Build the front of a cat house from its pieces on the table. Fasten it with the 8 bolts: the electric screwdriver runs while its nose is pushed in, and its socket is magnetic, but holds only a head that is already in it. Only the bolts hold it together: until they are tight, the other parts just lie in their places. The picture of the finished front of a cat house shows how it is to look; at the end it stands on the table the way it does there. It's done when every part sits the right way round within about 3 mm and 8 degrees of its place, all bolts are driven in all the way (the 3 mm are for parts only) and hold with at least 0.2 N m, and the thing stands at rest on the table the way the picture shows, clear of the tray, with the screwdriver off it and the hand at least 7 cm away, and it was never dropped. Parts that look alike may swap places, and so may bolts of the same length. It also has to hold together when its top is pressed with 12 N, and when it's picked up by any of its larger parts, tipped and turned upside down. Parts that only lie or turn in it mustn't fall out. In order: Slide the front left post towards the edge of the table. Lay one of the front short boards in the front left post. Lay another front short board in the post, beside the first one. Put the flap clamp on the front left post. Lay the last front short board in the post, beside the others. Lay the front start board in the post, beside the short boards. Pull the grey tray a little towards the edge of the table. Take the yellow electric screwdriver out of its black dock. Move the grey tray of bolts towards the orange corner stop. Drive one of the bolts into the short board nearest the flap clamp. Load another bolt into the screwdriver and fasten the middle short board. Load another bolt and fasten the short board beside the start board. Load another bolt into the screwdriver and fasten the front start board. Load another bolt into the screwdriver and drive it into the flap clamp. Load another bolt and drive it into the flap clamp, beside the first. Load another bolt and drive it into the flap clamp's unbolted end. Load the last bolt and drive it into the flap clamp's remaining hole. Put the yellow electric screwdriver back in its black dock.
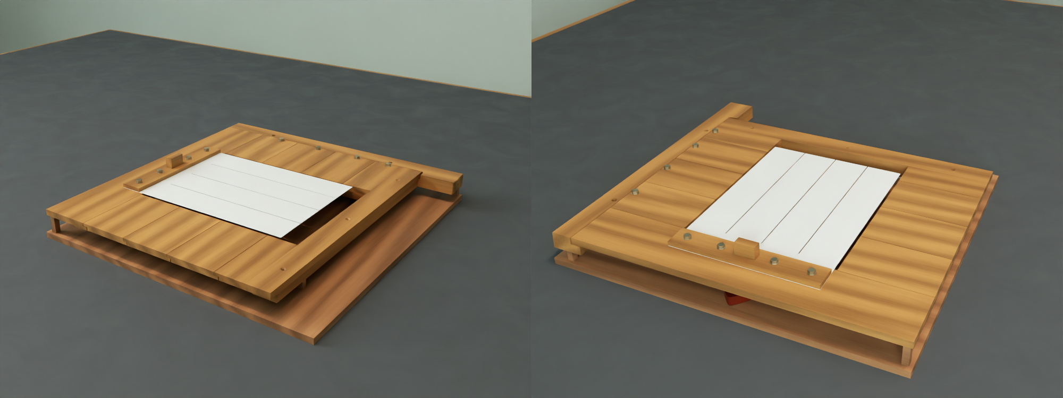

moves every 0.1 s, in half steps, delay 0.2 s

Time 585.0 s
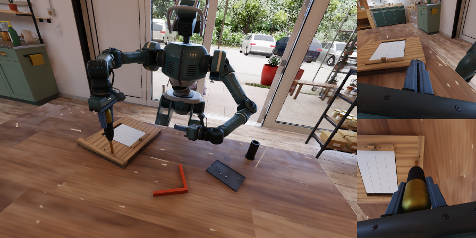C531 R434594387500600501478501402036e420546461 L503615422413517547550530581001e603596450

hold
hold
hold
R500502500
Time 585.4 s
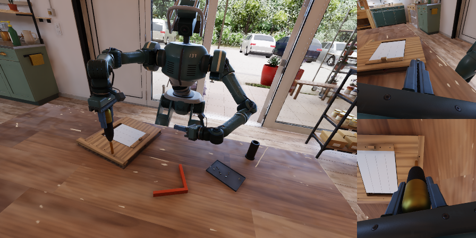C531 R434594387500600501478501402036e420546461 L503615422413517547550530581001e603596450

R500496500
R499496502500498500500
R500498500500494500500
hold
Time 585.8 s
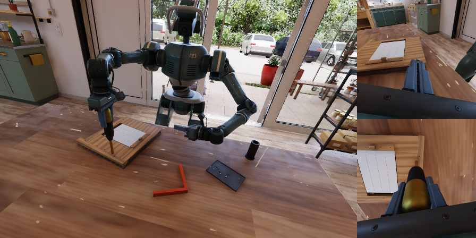C531 R434593387500600501478501402036e420546461 L503615421413517547550530581001e603596450

R500496500
R500488500
R500480500
R500478500
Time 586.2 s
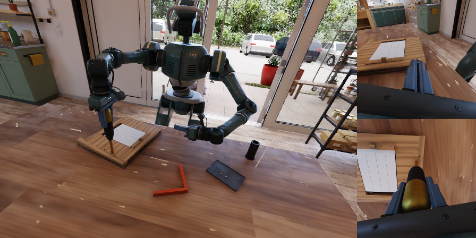C531 R434593387500600501481501402036e420546461 L503615421413517547550530581001e603596450

hold
hold
hold
hold
hold
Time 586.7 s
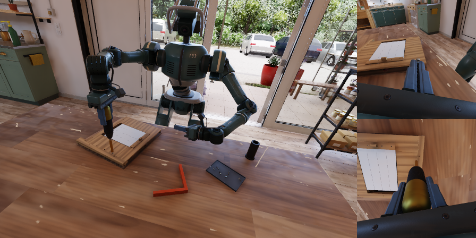C531 R434591387500600501480501402036e420544461 L503615421413517547550530581001e603596450

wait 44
R502496501
R502482501
R504462502
R521446512500506500500
R545442526500514500500
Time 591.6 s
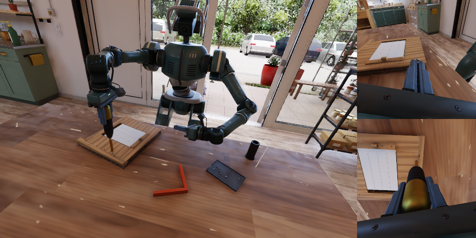C531 R434589387500600501480501402036e420544461 L503615421414517547550530581001e603596450

R566454538500522500500
R577468543498526499500
R583478545500528500500
R587480545501528498500
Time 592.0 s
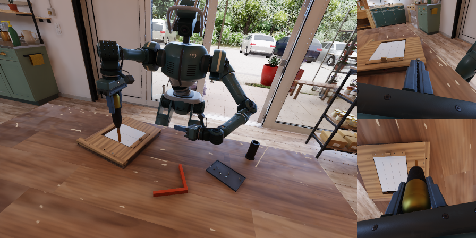C531 R442579392500600501471501404036e419539463 L503615421413517547550530581001e603596450

R587480545501528498500
R585482549500530500500
R581484549500530500500
R580484546500528500500
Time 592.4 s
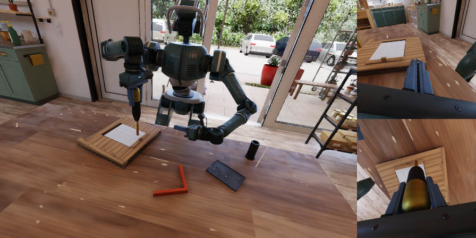C531 R462575403501600500450500413036e419537463 L503615421414517547550530581001e603596450

R583482545500528500500
R587482545500528500500
R586480547500530500500
R584480548501530498500
